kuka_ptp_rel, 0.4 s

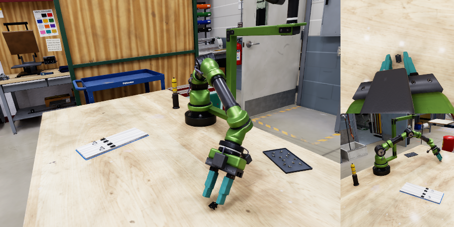R joints -63 61 13 60 -72 55 70, 318 573 37, 57 20 -80, 34 -94 0, 34. Camera 621 1013 473, -38 -86 -33, -90 43 -8

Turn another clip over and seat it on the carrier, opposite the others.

PTP_REL {A1 -1.05, A2 0.38, A3 -0.91, A4 4.04, A5 -7.77, A6 -2.98, A7 9.88}
